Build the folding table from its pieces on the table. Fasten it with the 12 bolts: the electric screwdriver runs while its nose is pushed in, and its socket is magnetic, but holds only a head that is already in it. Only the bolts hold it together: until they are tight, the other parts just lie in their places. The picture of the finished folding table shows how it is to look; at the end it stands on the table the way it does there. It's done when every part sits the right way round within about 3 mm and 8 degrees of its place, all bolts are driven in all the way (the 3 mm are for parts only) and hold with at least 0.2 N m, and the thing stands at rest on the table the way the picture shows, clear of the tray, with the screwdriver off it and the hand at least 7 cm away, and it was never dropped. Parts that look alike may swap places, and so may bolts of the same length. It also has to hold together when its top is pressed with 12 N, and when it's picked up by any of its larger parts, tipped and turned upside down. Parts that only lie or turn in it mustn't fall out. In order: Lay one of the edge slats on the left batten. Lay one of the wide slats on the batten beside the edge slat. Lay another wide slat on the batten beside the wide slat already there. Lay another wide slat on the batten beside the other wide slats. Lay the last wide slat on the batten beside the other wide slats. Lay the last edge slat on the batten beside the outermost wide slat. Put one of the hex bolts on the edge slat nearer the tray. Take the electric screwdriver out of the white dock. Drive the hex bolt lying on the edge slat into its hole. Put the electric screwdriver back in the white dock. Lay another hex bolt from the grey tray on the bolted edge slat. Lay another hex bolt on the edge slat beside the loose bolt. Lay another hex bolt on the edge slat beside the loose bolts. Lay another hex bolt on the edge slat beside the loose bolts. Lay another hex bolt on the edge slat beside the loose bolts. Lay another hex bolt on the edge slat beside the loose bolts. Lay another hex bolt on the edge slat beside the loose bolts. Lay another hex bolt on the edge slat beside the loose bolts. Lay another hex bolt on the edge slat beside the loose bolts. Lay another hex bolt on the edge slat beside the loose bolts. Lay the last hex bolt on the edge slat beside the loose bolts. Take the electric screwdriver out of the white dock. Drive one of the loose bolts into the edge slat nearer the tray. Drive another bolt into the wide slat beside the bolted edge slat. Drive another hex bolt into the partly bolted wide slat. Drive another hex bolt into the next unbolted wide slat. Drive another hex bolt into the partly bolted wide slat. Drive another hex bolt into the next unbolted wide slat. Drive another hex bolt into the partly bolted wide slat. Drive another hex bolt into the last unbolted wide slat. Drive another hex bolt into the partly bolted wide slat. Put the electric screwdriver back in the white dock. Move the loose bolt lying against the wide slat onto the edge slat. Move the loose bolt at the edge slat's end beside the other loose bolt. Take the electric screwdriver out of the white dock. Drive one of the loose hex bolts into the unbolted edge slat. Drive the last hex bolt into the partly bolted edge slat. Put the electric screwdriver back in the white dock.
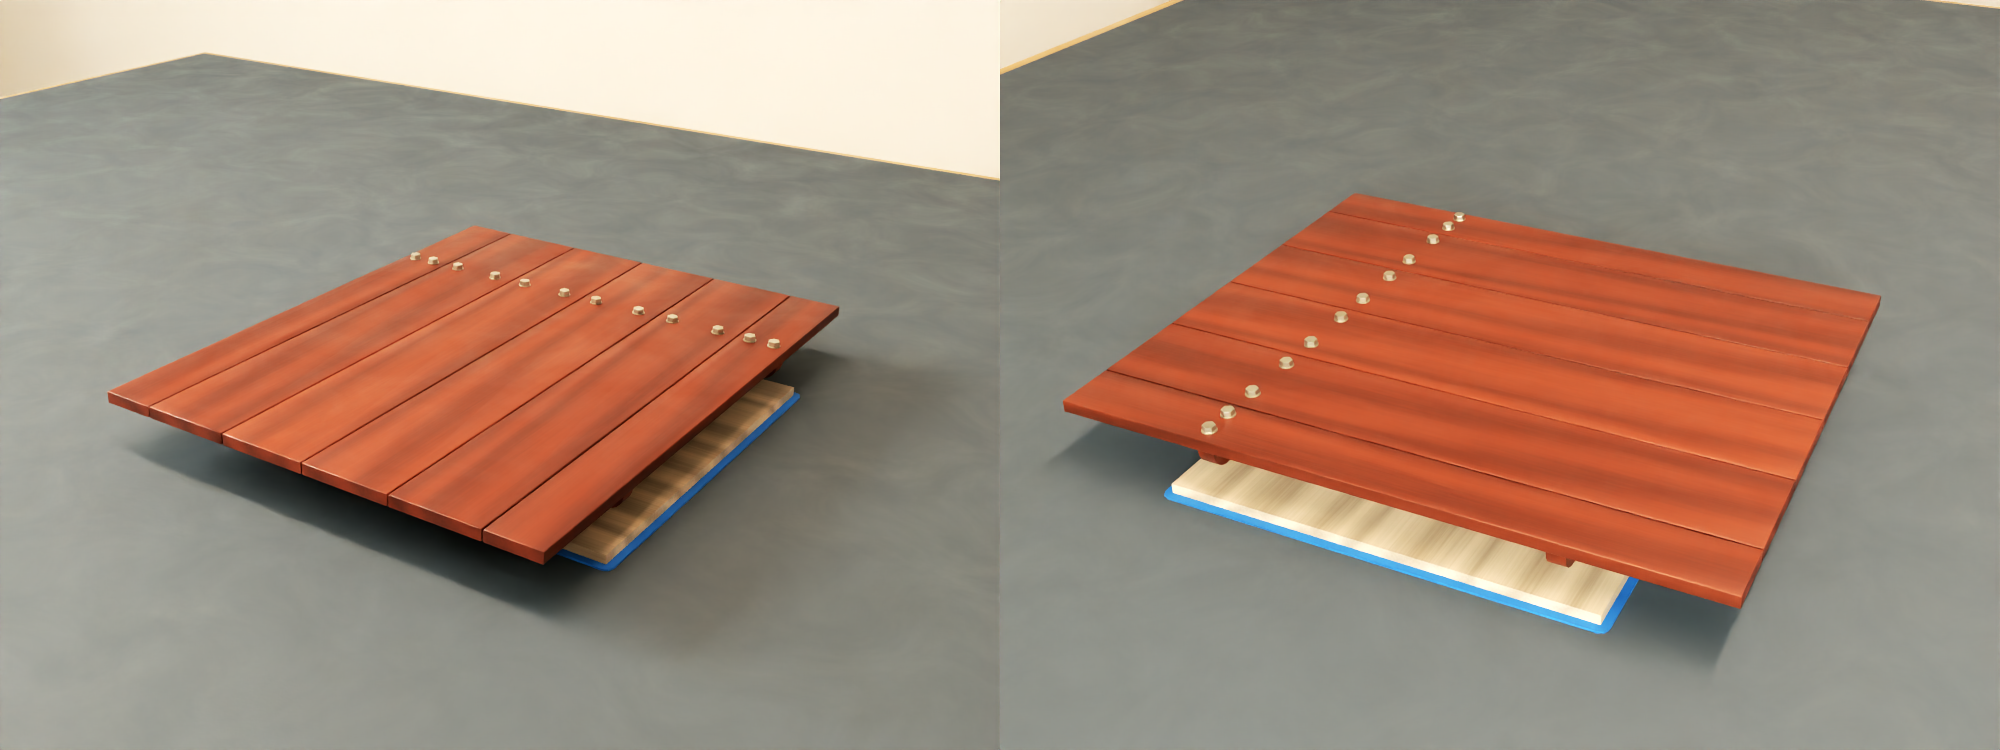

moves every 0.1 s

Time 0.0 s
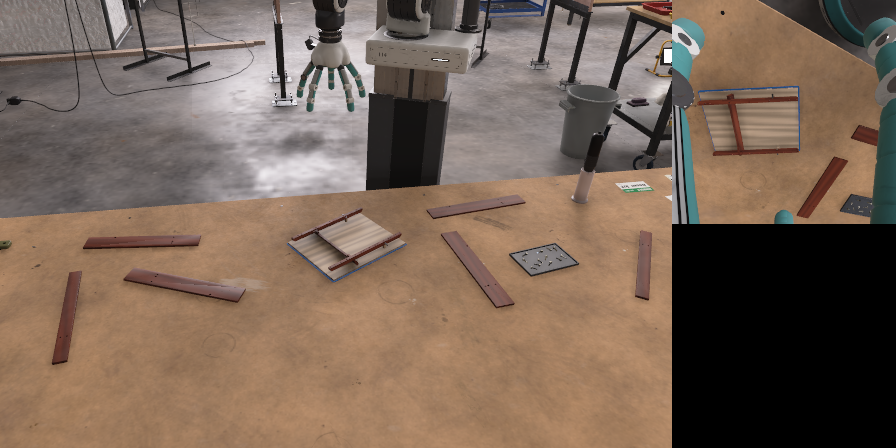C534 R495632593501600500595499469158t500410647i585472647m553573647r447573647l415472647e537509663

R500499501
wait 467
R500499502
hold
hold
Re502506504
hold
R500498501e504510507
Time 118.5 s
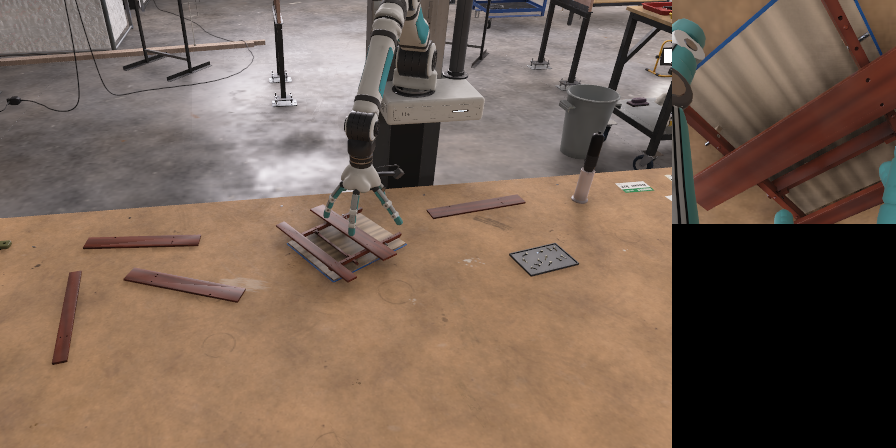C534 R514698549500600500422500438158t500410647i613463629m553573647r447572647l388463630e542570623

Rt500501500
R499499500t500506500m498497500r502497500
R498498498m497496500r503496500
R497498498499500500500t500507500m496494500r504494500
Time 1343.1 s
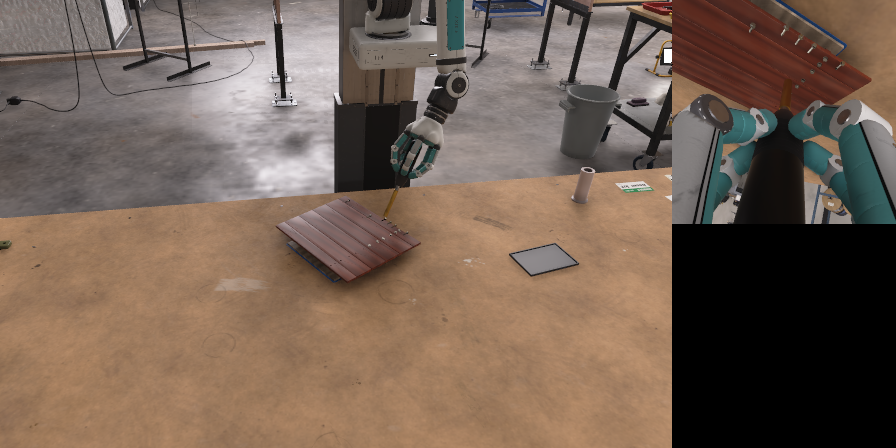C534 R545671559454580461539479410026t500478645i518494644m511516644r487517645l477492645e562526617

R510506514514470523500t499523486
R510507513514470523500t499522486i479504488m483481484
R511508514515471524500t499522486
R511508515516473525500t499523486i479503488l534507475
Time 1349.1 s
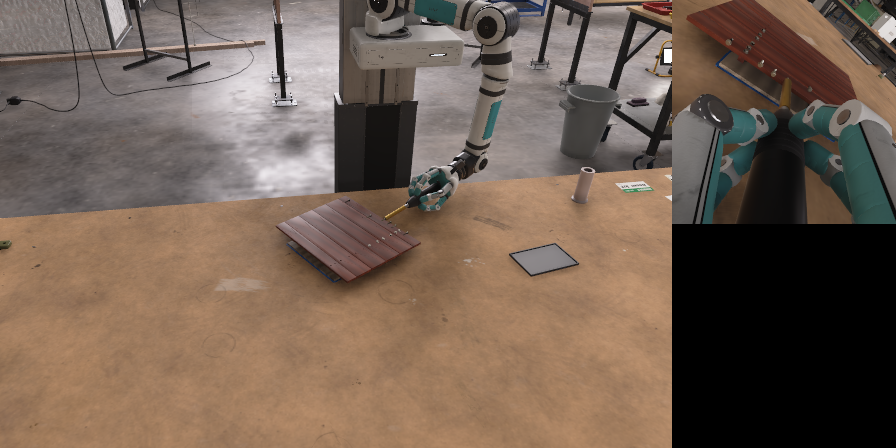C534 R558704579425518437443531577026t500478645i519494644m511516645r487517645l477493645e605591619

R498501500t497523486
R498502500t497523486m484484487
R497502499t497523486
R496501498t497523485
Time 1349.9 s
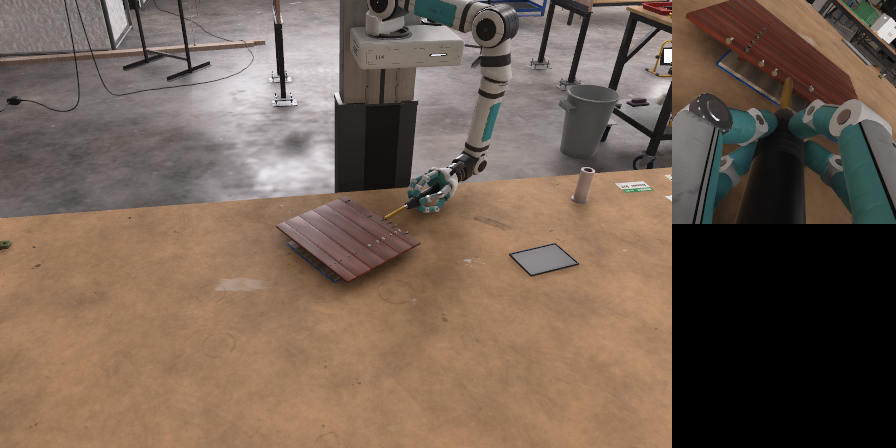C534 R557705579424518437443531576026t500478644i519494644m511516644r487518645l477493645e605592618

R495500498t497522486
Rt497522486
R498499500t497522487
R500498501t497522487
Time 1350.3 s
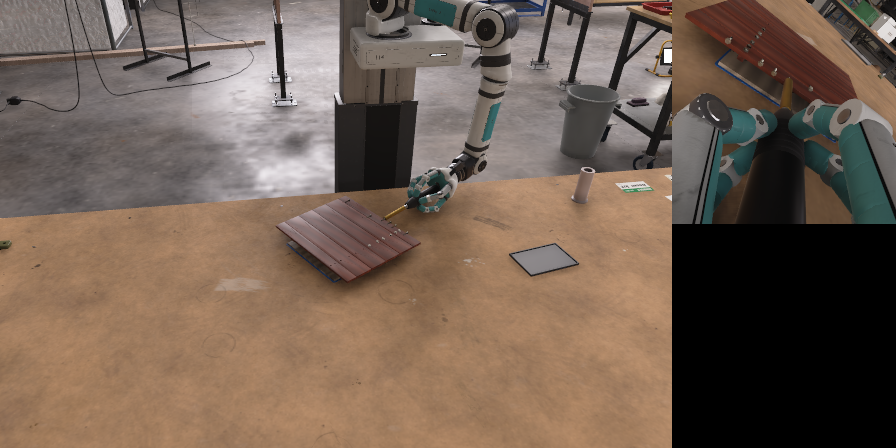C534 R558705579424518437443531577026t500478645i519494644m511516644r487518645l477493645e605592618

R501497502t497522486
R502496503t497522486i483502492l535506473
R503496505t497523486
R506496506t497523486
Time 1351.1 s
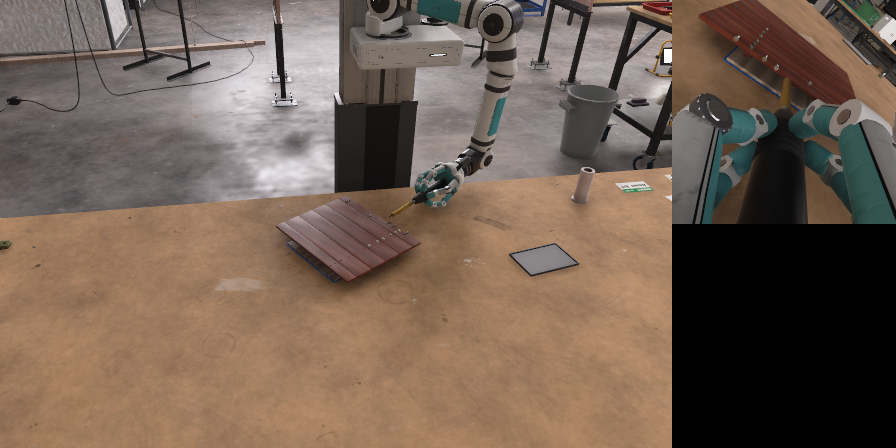C534 R564703584425518436443531576026t500478645i519494644m511516645r487517645l477492645e610590624

R505498505t497522486
R501499502t497522486
Rt497522486i483501491
Rt497522486
Rt497522486
Rt497522486
Rt497522486
Rt497522486
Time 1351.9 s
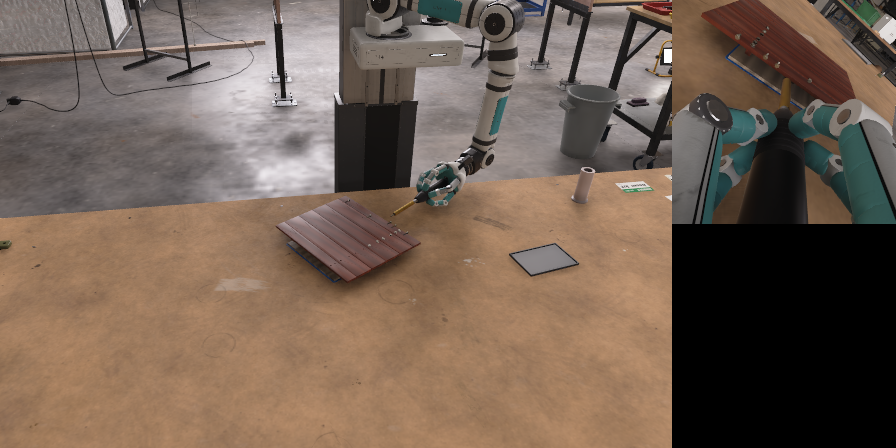C534 R565703585425518436443531576026t500478645i519494644m511516645r487517645l477492645e611590625

Rt497522486r517473479
Rt497522487
Rt497522487
Rt497522486
Rt497523486i483501492
Rt497523486
Rt497522486
Rt497522486
Rt497523486
R498495498501500498500t497523486
R495489494503500496500t497522486
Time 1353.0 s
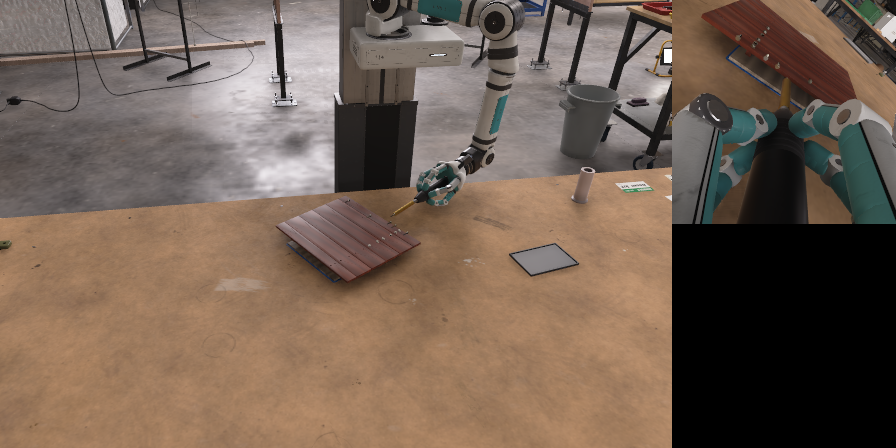C534 R564702584425520437443531576026t500478645i519494644m511516645r487517645l477492645e610589625

R490482488506500493500t497522486
R485476482509500489500t497523486
R481471478511500487500t497523486
R480468478512500486500t497522486
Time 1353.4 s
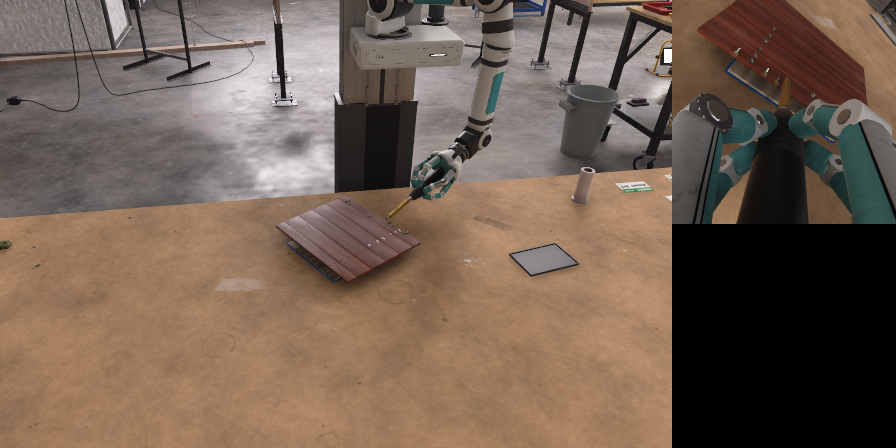C534 R558693576430540441448528581026t500478645i519494645m511516645r487517645l477492645e601569617

R480467478511501485500t497522486
R480466477510501484500t497523486r516474479
R479466477508503482500t497523486
R478467477506507480500t497523486m485485487
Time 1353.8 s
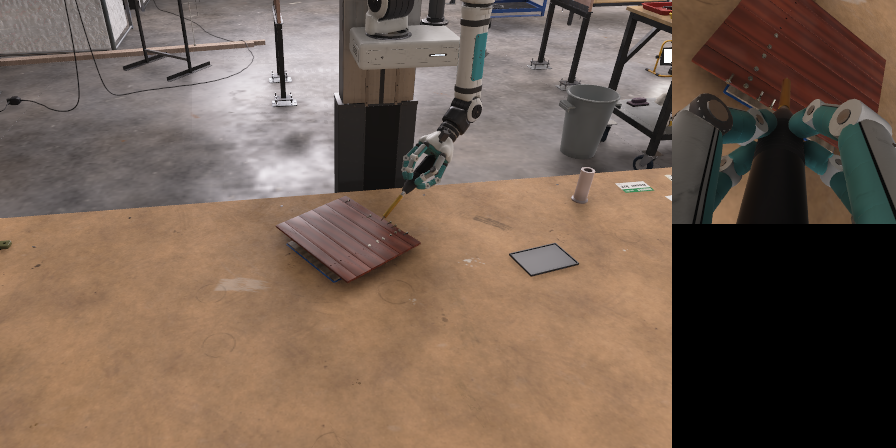C534 R550680566442564450458529586026t500478645i519494645m511516645r487517645l477492645e581543612

R479469476501514477500t497523486
R480472475496521474500t497523486
R482478479492527474500t497523486i482501491
R485485484489531475500t497523486
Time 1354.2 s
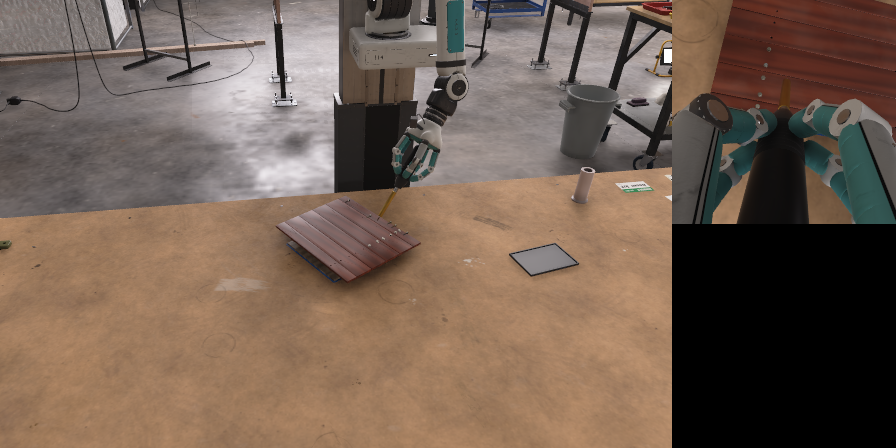C534 R543671556455581462501543590026t500478645i519494645m511516645r487517645l477492645e561526616

R488491488487533478500t497523486
R490494491486534480500t497523486
R491496493486535481500t497523486
R492496493486536482500t497523486
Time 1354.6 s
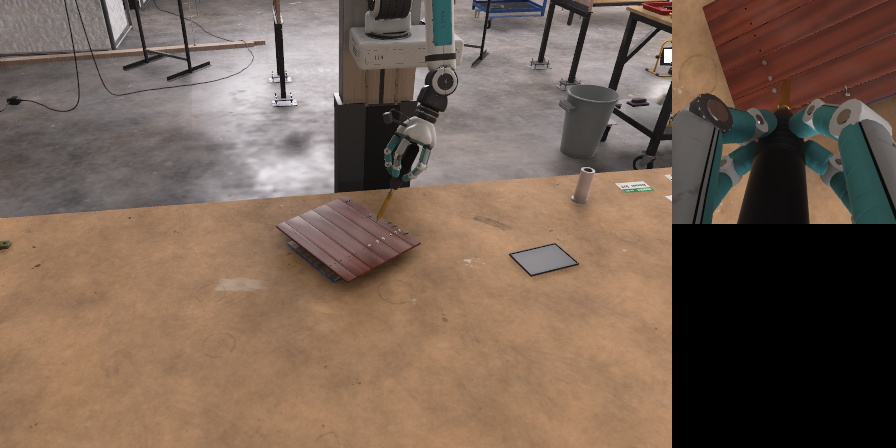C534 R539669552462586466557551565026t500478645i519494645m511516645r487517645l478492645e554524617

R492496493487536483500t497523486
R492497493488536483500t497522486
R492497494488537483500t497522486l535507473
R492497494488537483500t497523486
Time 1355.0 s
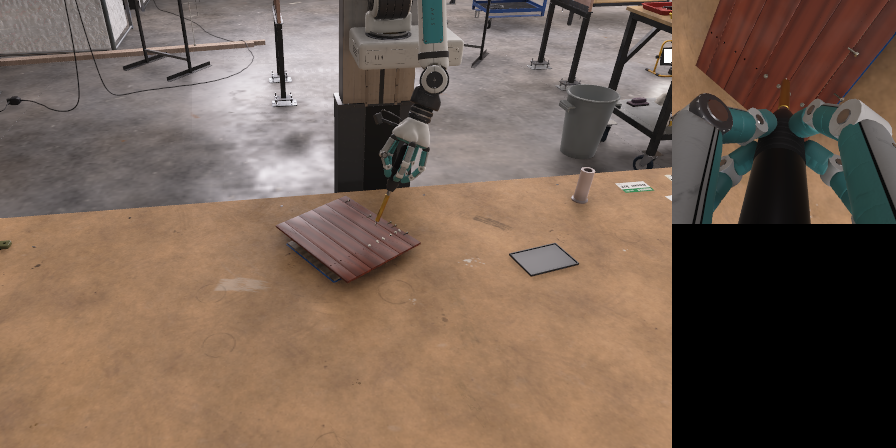C534 R537669549466589470591539514026t500478645i519493645m511516645r487517645l478493645e550523616

R492496494489537484500t497523486
R493496493490538484500t497523486
R492497493490538485500t497522486
R492498493490538486500t497522487i482502491r515473480
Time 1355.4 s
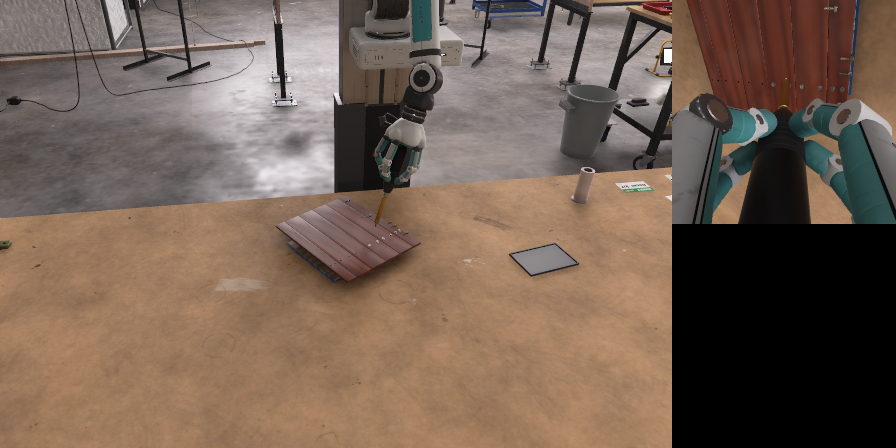C534 R534668546471592474589516458026t500478645i519493645m511516645r487517645l478493645e546523615

R492497494491539486500t497523486
R492497494492539486500t497523486
R492497493492539486500t497522486
R492497493493539487500t497522487
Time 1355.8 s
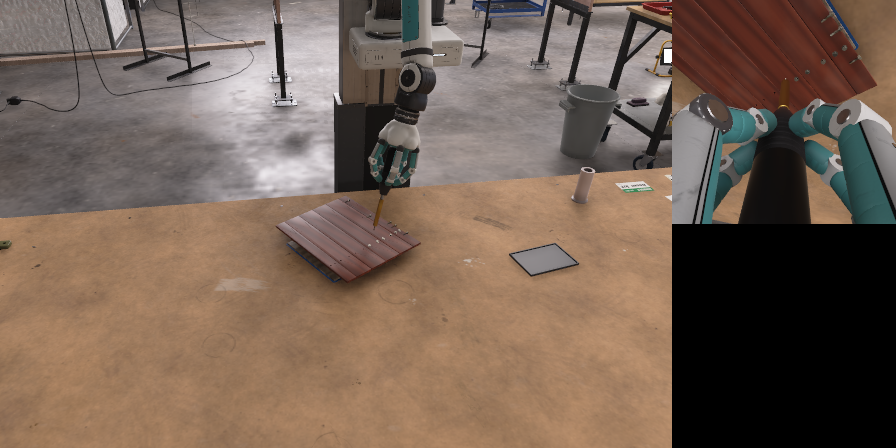C534 R531668542477595478551493414026t500478645i519493645m511516645r487517645l478492645e543524614

R492496493493539487500t497523486
R491496493494540488500t497523486i482502490
R491496493494540489500t497522486
R492496492495540489500t497522486
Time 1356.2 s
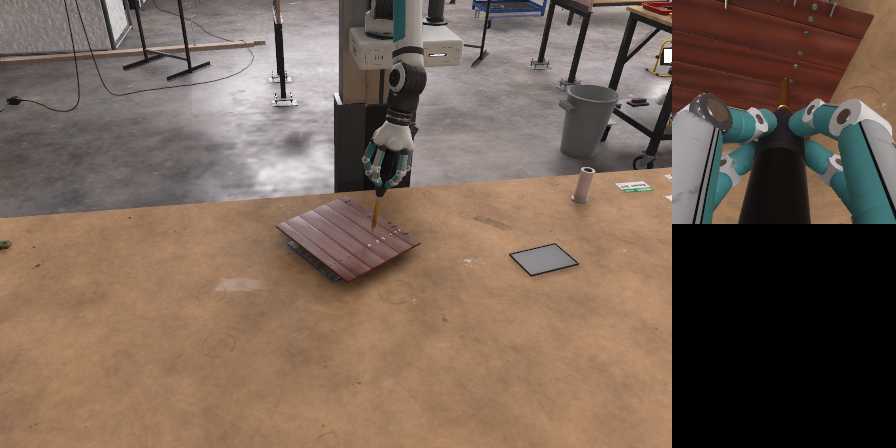C534 R528667539482597482492481402026t500478645i519493645m511516645r487517645l478492645e540525613

R493497493495540489500t497523486
R492497494496541490500t497523486
R492496493497541490500t497522486
R492496493497541490500t497522486
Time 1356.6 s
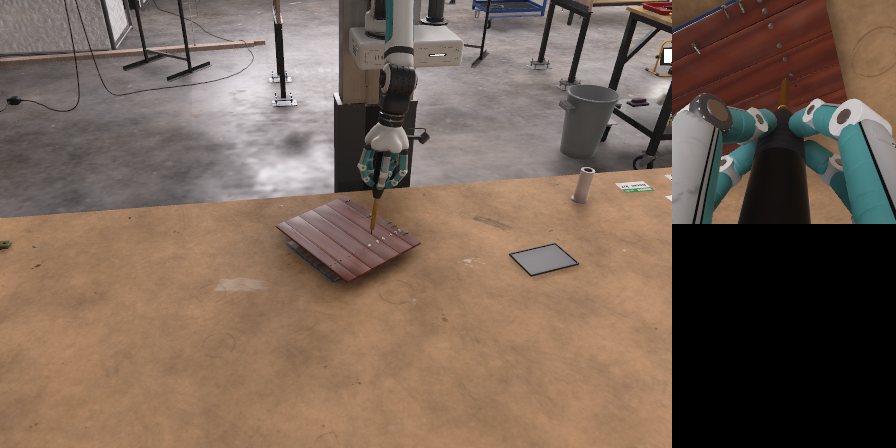C534 R525666535487598487435482426026t500478645i519493645m511516645r487517645l478492645e536527611

R492497493497541491500t497522486
R493497494498541492500t497523486
R493496494499541493500t497523486
R493496493500541493500t497522486
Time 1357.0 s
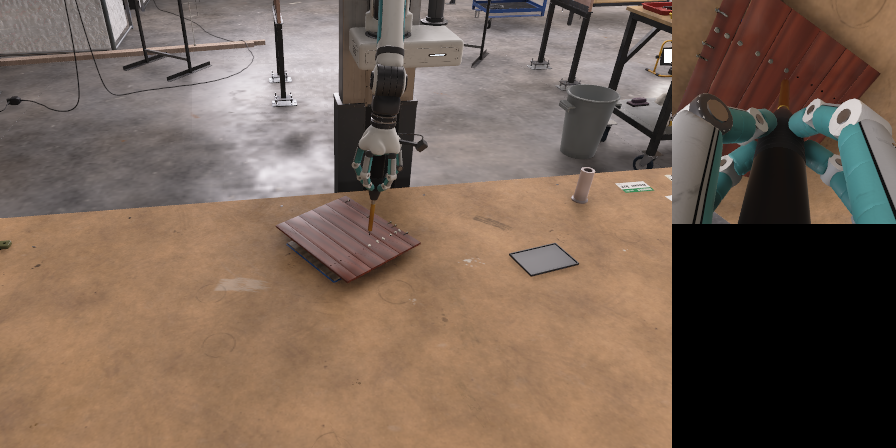C534 R522665532492599491403490478026t500478645i519493645m511516645r487517645l478492645e533530609

R493496492500542493500t497522486
R493496493500542493500t497522486r514474480
R492496493501542494500t497523486
R491497493502542495500t497523486
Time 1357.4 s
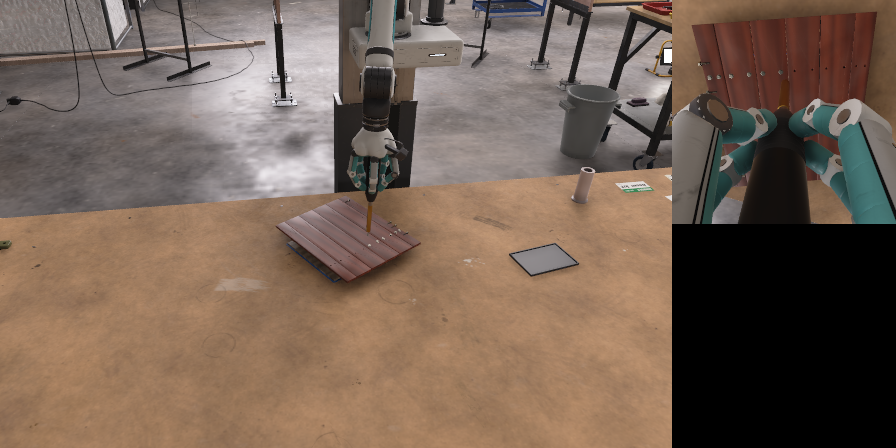C534 R519665529498600496408500539026t500478645i519493645m511516645r487517645l478492645e530533607

R492497492502542495500t497522486
R492497493502542496500t497522486i481502490
R493499493503541496500t497523486r514474481l535506473
R493501494504538497500t497523486
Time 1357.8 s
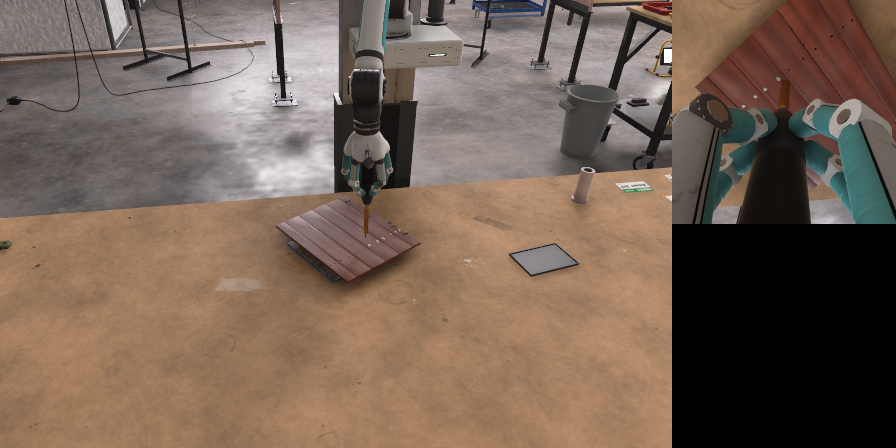C534 R517665525503600500447501585026t500478645i519493645m511516645r487517645l478492645e527537605

R495508496503528498500t497522487
R498514499501514499500t497522486
R500513501t497522486
R500506501t497523486
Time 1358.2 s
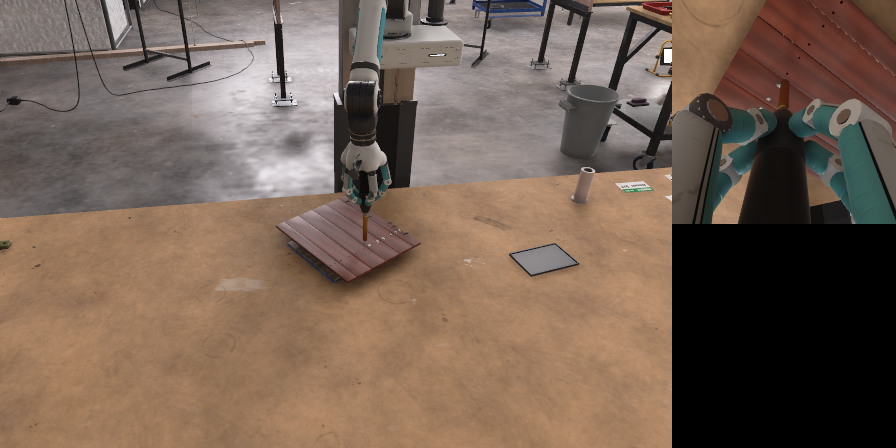C534 R516670525505600502464500593026t500477645i519493645m511516645r487517645l478492645e526542602

R500499501t497523486m485485488
Rt497523486
Rt497522486l535507473
Rt497522486
Rt497523486
Rt497523486
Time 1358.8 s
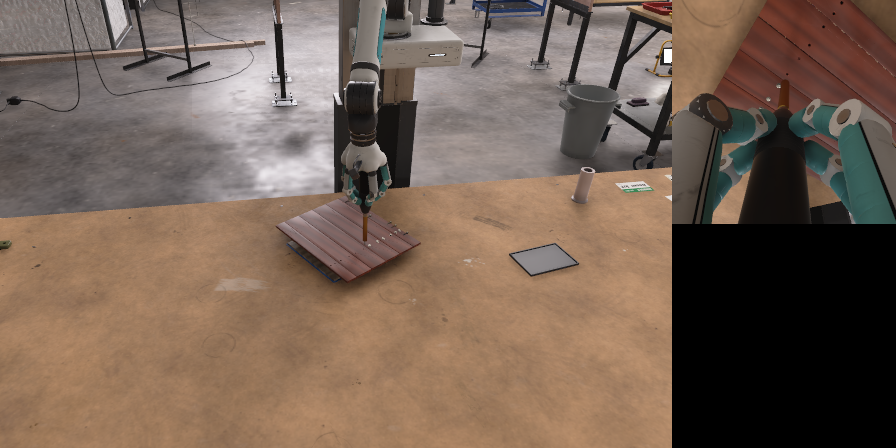C534 R516670525505600502464500593026t500478645i519493645m511516645r487517645l478492645e526542602

Rt497522486
Rt497522486
Rt497523486
R499499500t497523486
R498502498t497522486
R497504498t497522486m486484487
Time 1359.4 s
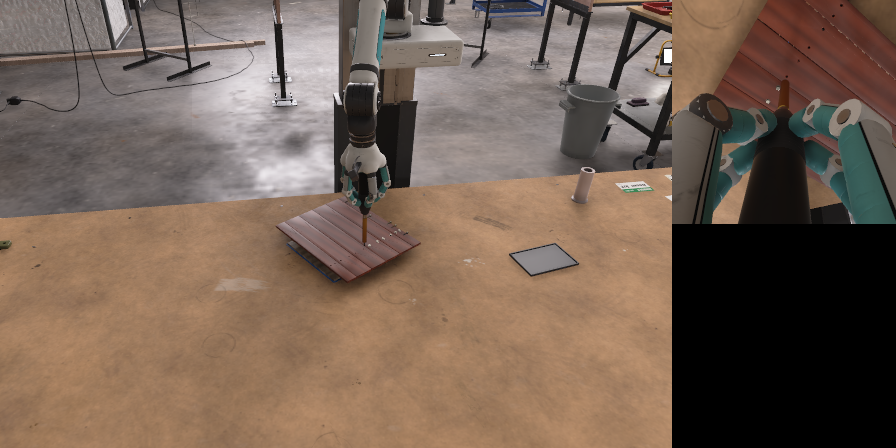C534 R515671524505600502464500593026t500477645i519493645m511516645r487517645l478492645e526543601

R498503499t497523486
R500502501t497523486
R501502501t497523486
R501502501t497523486
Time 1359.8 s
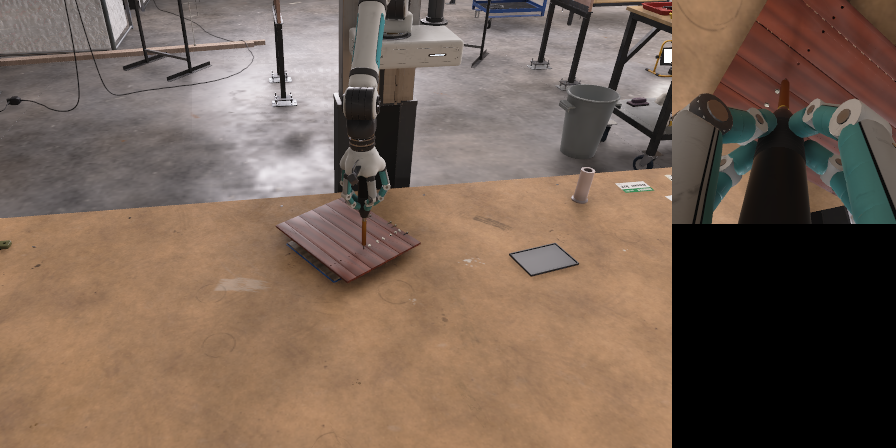C534 R515673524505600502464500593026t500478645i519493645m511516645r487517645l478492644e526545600

R500502501t497523486
R500502501t497522486i480502489
Rt497522486
Rt497522486r514475482
Rt497523486
